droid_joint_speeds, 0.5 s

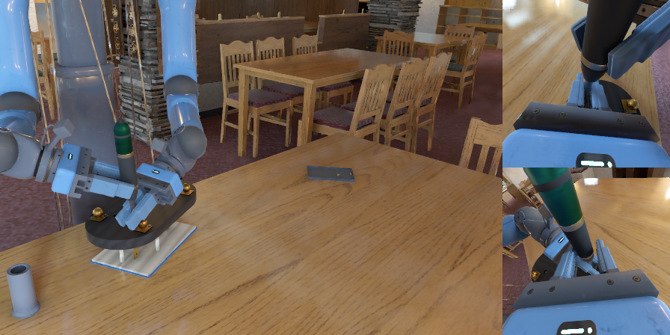R joints 16 7 93 68 -91 112, 530 -129 212, 30 88 -37, 90 -39 -18, 37. L joints -24 9 81 52 -49 119, 530 -131 135, 36 -81 -46, -91 -42 3, 14. Torso joints 724. Base. Camera 1292 -403 573, -74 55 -38, 58 81 3

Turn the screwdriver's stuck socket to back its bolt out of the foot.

[0.00, 0.01, -0.02, 0.01, -0.01, 0.00, 0.61, -0.06, -0.06, 0.08, -0.17, 0.16, 0.22, 1.00, 0.000, 0.000, 0.000, 0.000]
